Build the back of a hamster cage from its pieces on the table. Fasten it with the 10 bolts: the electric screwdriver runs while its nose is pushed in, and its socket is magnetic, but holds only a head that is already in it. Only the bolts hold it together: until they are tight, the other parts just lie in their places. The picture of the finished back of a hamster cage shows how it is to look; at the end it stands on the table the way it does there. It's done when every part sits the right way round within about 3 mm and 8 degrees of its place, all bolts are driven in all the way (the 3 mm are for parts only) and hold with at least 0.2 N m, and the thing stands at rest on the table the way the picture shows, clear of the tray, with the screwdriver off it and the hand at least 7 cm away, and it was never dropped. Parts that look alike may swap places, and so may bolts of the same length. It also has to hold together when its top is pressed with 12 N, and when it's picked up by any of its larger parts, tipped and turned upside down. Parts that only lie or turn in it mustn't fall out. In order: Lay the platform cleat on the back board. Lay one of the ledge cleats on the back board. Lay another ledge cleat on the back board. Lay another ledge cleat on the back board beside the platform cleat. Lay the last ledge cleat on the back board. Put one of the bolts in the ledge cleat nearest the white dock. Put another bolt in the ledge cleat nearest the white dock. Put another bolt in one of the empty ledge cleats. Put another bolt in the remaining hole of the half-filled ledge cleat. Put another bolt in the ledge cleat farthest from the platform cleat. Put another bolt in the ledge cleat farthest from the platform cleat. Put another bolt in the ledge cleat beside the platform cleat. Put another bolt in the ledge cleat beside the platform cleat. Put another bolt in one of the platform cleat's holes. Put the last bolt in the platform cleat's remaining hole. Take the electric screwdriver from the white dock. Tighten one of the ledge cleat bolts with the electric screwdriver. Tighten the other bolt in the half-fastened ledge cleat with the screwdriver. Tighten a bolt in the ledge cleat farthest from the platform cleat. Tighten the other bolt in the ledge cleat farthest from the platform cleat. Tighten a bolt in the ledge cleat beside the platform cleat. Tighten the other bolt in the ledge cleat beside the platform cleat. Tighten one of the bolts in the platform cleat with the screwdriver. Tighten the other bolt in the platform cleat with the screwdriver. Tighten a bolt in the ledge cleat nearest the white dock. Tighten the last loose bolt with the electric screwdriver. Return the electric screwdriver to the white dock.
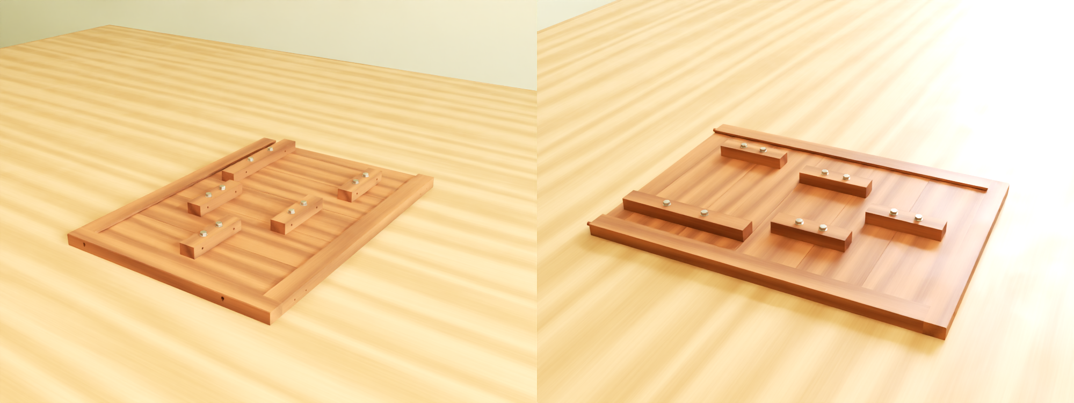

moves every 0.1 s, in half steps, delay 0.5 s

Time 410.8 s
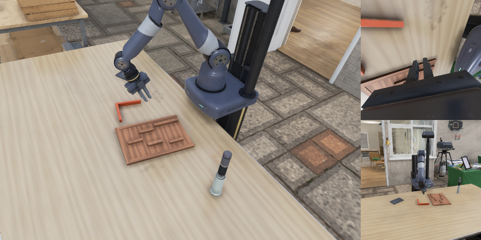C543 R474697501547588496573464558014e494575512

R476516586516552514500
R477516584514550514500
R479516584514550514500
R476516586514550514500
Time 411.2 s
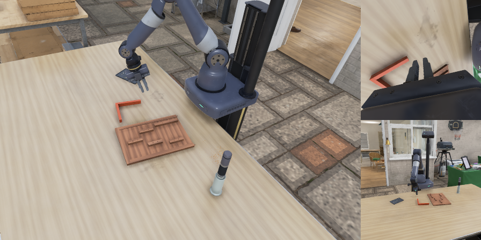C543 R468699522533594491594469513014e495572528

R479516584514548514500
R479514584512546514500
R480512576510542513500
R483510564511534511500
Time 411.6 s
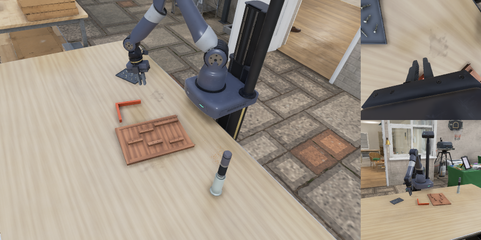C543 R464702538521597491595478477014e495573536

R490508547509526509500
R492506529505516507500
R496502518503508504500
R499500508502504502500
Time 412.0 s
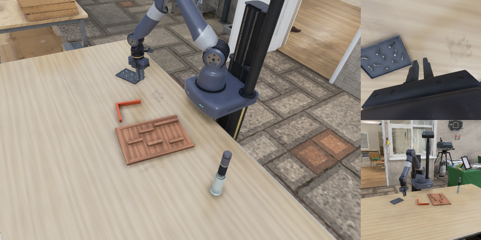C543 R458706559507600495579492439014e496576547

hold
hold
hold
hold
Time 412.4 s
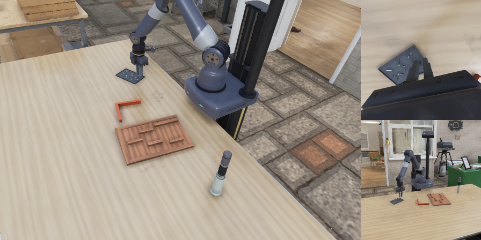C543 R456708568500600499567499426014e496577551

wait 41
R500500498500500498500
R499502496503500494500
R497504494506500487500
R495504493507500481500
R495506493511498479500
R495506493515498478500
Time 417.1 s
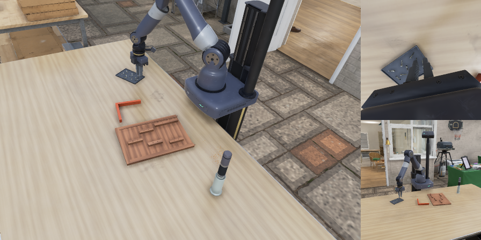C543 R456708569500600500567500425014e496577551

R495506493517498478500
R493506493519498478500
R493506493523498479500
R495506495525498477500
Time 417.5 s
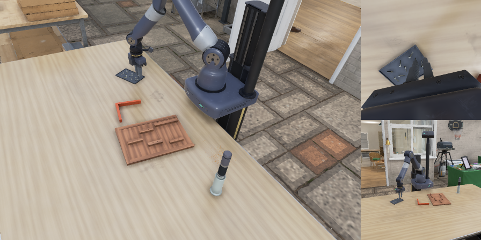C543 R455709568509600503566496425014e493579549

R494504497527500479500
R494506497527500479500
R496508497525498479500
R498508498523498479500
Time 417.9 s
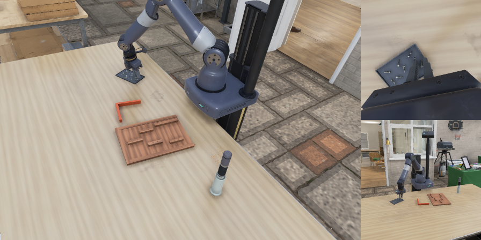C543 R453710566527595517567495426014e484586542

R500508498518500484500
R502508500511500489500
R502506500
R502504500
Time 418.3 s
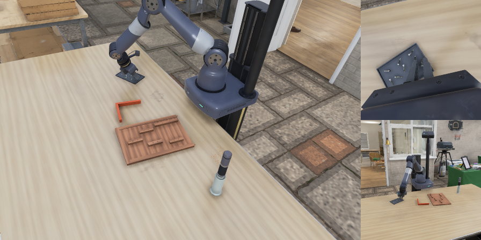C543 R452711566540586533567498425014e478593538

R502502500500500500500
R502502500500500500486
hold
hold
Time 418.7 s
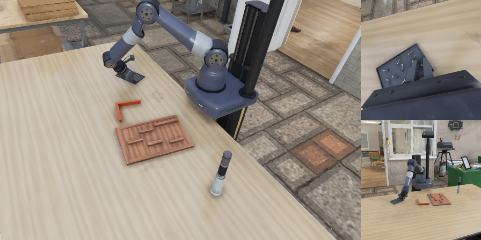C543 R452713565549575544567500426014e473601534

hold
hold
hold
hold
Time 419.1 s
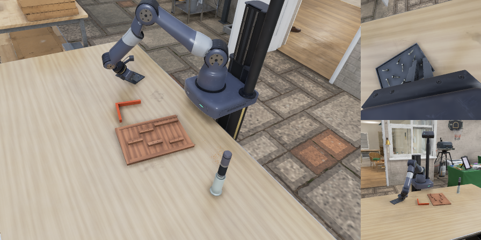C543 R451714565550574545567500426010e472602534

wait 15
R502500498
R502496498
R504490497498498500500
R508480489494496497500
R511474475489492494500
R518470458481484489500
R524466441472476486500
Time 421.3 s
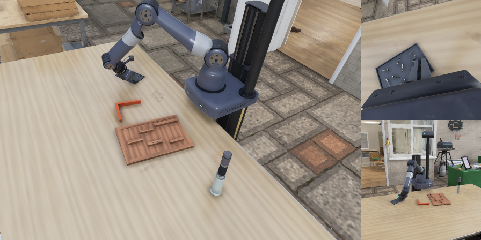C543 R452714565550574545567500426006e472602533

R530468423464470483500
R536470412458466482500
R539472404456462482500
R539472402454460484500
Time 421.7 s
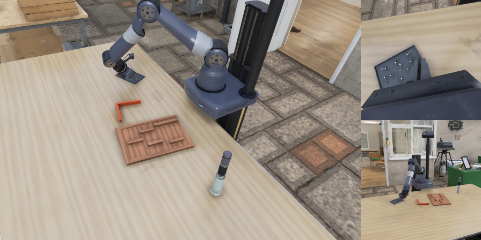C543 R453709561550575543571493430006e474599532

R537472402454458484500
R537472402453458486500
R539472402453458488500
R541472403453456490500
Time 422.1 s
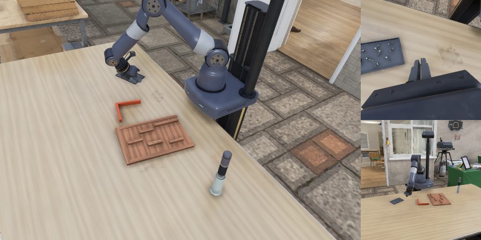C543 R461702542550580533584464459006e481587523

R543478405455454490500
R545488405455454488500
R547498407455456488500
R547502407455454488500
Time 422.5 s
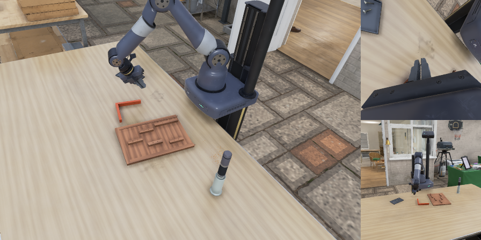C543 R468697523550584522586449496006e487581517

R549506408457454486500
R551510408457456486500
R552514410457456488500
R554514410457456488500
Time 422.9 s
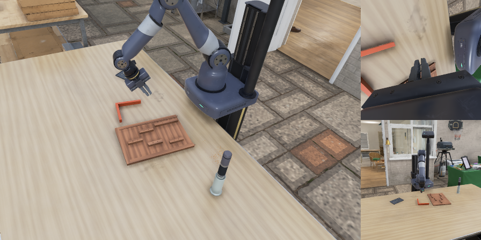C543 R477693502551585512575449541006e494575510

R554514412457456490500
R552512414455458492500
R550512416457460492500
R545514421461464493500
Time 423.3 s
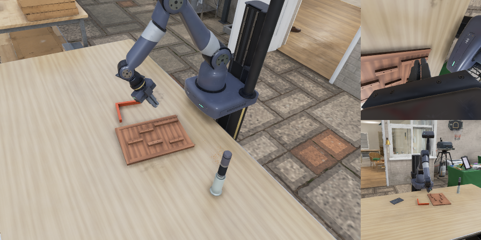C543 R488695482556583503550462578006e497575501

R537518432466470496500
R529522449472478498500
R521524466480484497500
R511520481488490498500
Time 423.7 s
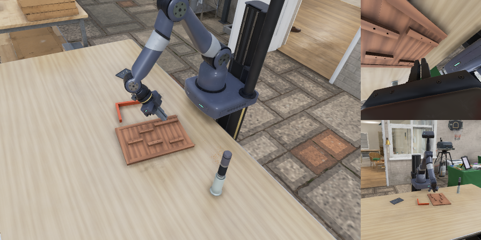C543 R499698463562579497519488597006e499578490

R505516493
R502510500
hold
hold
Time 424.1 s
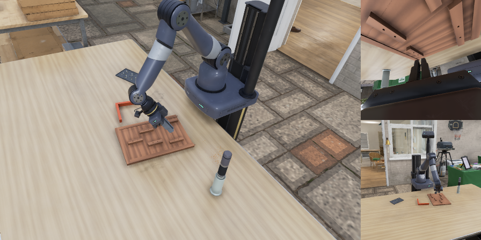C543 R507702450565576493499511599006e500583481

hold
hold
hold
hold
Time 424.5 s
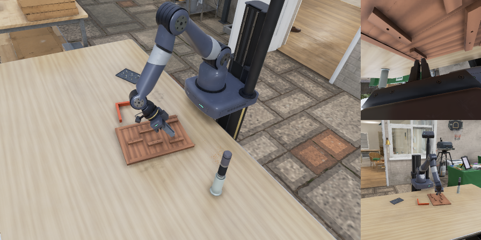C543 R508705448566575492495514599006e499586478

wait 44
R502500500
R506500499
R512500498
R520502499
R524504499
R522506499
R516508500
R508508501
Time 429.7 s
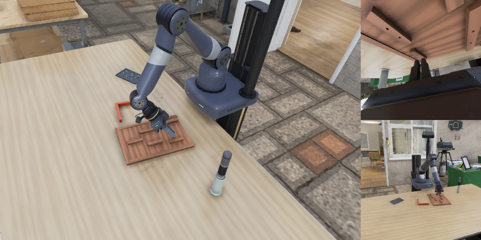C543 R508705448566575492496514599006e499586478

R502506500
R500506502
R500504502
R500504502
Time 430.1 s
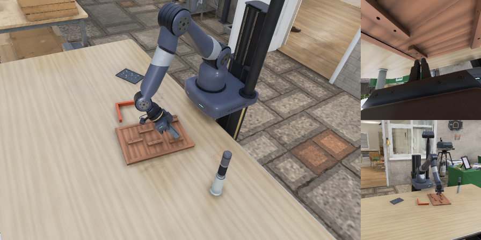C543 R513707447566575492496514599006e501586476

hold
hold
R500500502
hold
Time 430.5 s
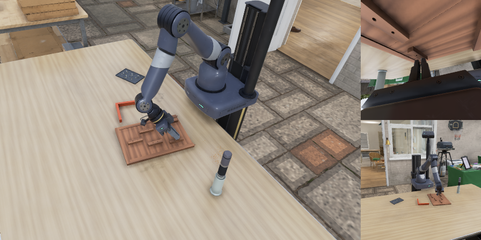C543 R513708447566575492496514599006e500587476

hold
hold
hold
hold
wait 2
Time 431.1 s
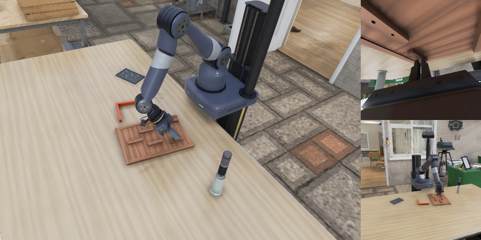C543 R513709447566575492496514599006e500588475

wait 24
R502500500500500500514
R502500500500500500507
hold
hold
hold
hold
hold
hold
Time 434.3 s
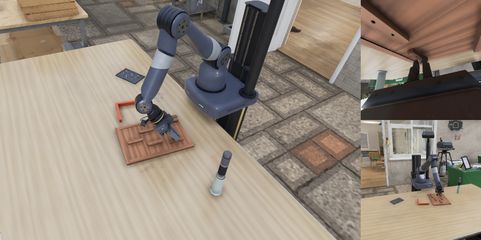C543 R513709447566575492496514599013e500588475

hold
hold
hold
hold
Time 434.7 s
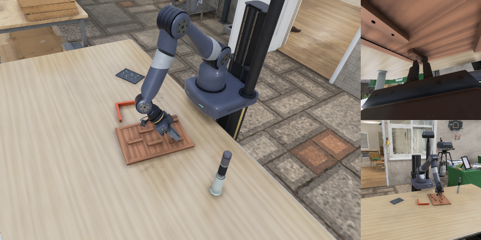C543 R513709447566575492496514599013e500588475

hold
hold
hold
hold
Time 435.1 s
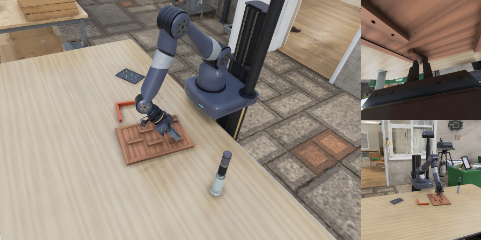C543 R513709447566575492496514599013e500588475

hold
hold
hold
hold
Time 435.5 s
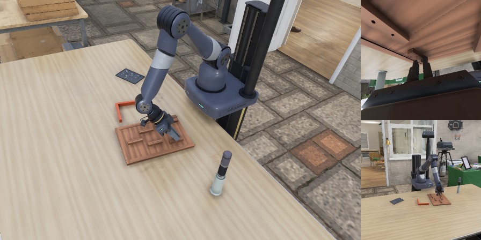C543 R513709447566575492496514599013e500588475

hold
hold
hold
hold
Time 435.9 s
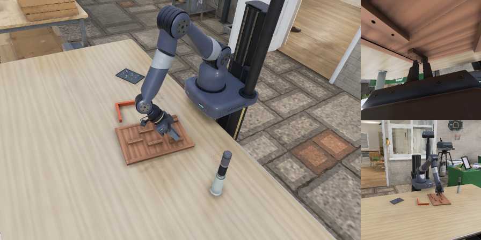C543 R513709447566575492496514599013e500588475

hold
hold
hold
hold
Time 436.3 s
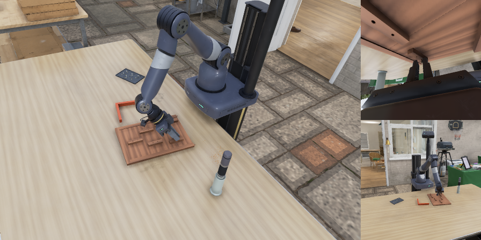C543 R513709447566575492496514599013e500588475

hold
hold
hold
hold
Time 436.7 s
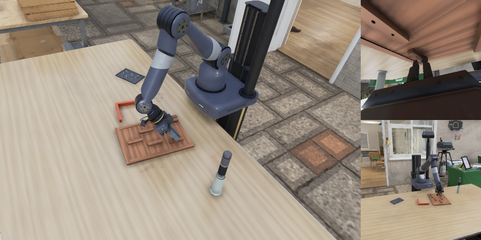C543 R513709447566575492496514599013e500588475

hold
hold
hold
hold
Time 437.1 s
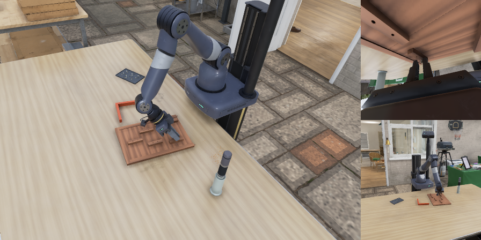C543 R513709447566575492496514599013e500588475

hold
hold
hold
hold
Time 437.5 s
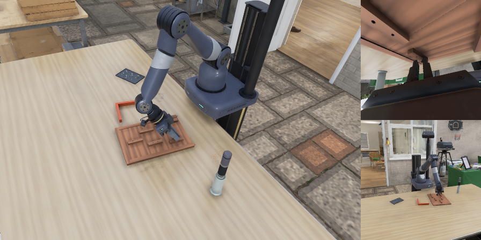C543 R513709447566575492496514599013e500588475

hold
hold
hold
hold
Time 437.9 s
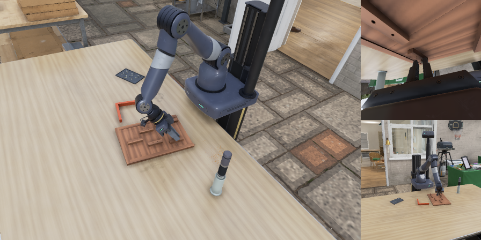C543 R513709447566575492496514599013e500588475

hold
hold
hold
hold
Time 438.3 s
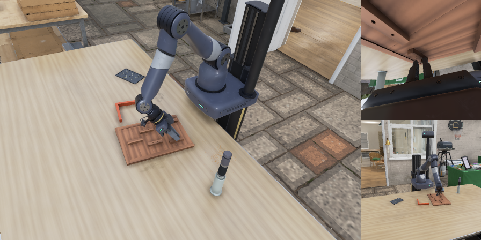C543 R513709447566575492496514599013e500588475

hold
hold
hold
hold
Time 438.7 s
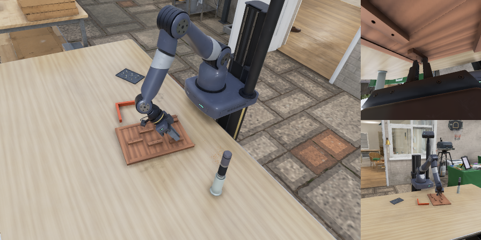C543 R513709447566575492496514599013e500588475

hold
hold
hold
hold
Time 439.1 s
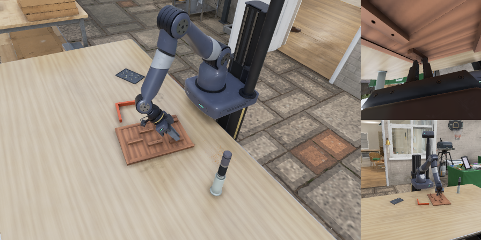C543 R513709447566575492496514599013e500588475

hold
hold
hold
hold
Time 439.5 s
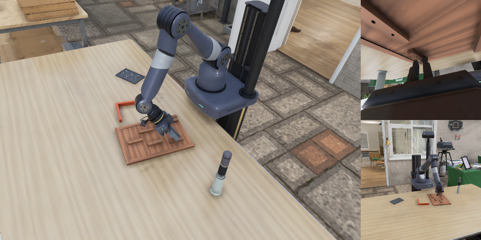C543 R513709447566575492496514599013e500588475

R500496502
R500492502
R499484506498500502500
R494478511496498501500
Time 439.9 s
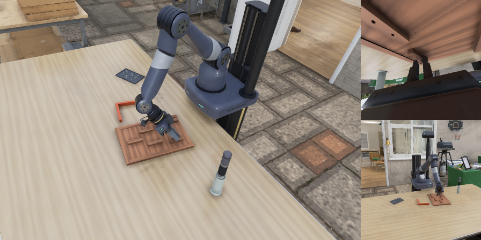C543 R513709447566575492496514599013e500588475

R485474524494494503500
R475474539489492507500
R460476555482488512500
R451480568478484515500
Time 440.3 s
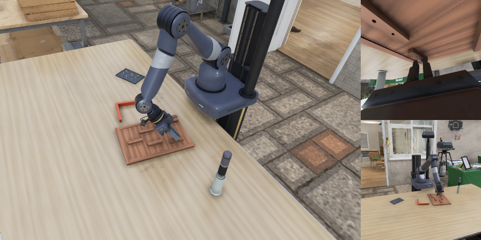C543 R513708447566575492496514599013e501586476

R443484577478482517500
R440486585477478521500
R438488589477476523500
R438488589476476525500
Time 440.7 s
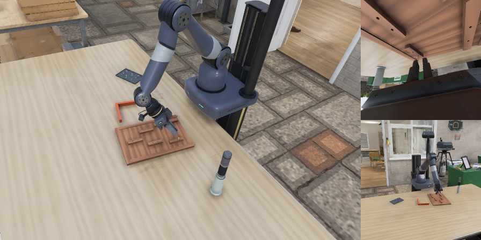C543 R510704452564577491492519598013e501582481

R438488589480476528500
R438488589484474530500
R438490587486472528500
R440492587488470529500
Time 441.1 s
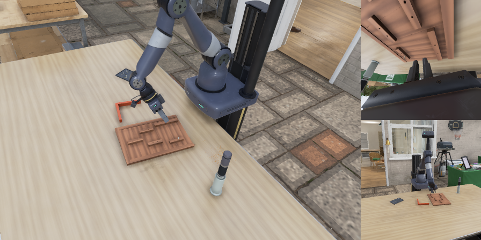C543 R498700468555582485475533591013e499576495

R442496589492470527500
R448500588495470526500
R452508584497470522500
R455514583499468520500
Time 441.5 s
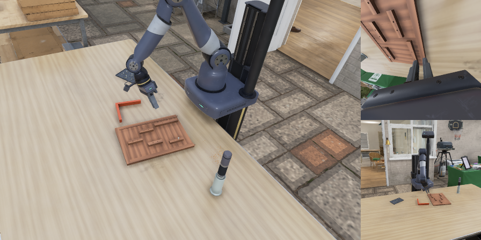C543 R484697487541589480452540579013e499571510

R457518583499468520500
R458518585502468518500
R460518586504466517500
R460518587504464517500
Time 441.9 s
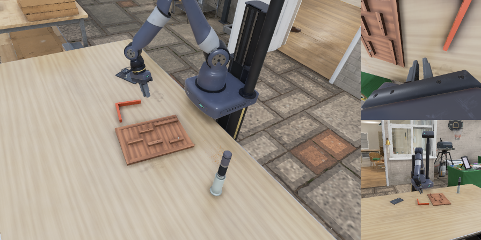C543 R472696506527594480429533562013e500569521

R460518587504464517500
R460518586506464515500
R461518584508464515500
R461516582508464515500
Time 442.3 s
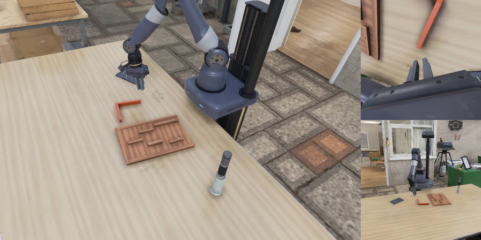C543 R461700527516598485411521541013e496572532

R466514572509468511500
R474510559509472509500
R483508540507480507500
R488504527503488504500
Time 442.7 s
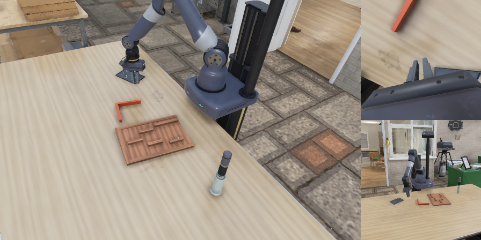C543 R454704543509599491402511519013e494575538

R494502513502494502500
hold
hold
hold
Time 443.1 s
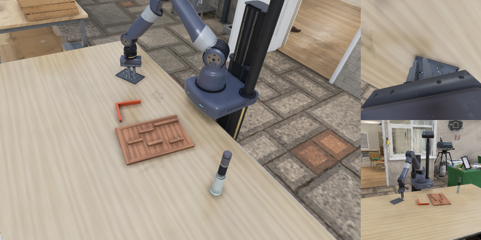C543 R446707559502600497400502494013e491579545

hold
hold
hold
hold
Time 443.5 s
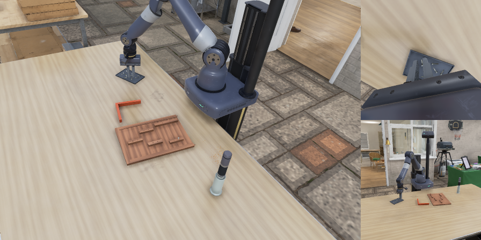C543 R445708562500600499401500488013e491580547

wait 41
R500500502498500498500
R499500504496500497500
R501502504491500495500
R503504506483502492500
R503506508477502491500
R503506508473502492500
R503506506470502496500
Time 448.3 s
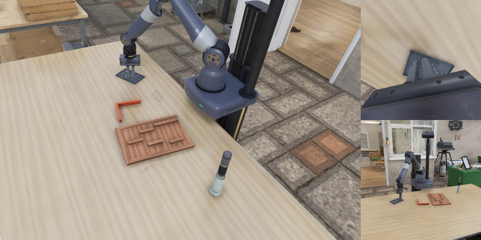C543 R444708563501600498401501489013e491580547

R501506506470502498500
R501506506468500498500
R501506506468500500500
R501506506467500502500
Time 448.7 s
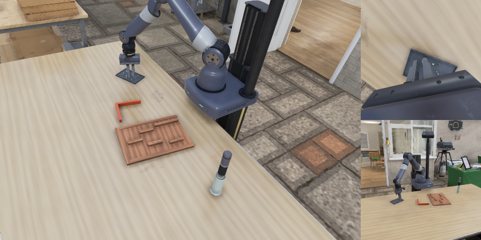C543 R445709564507598482401505489013e489585554

R499504506465502503500
R499506504467502502500
R502508502470500500500
R502510500476500499500
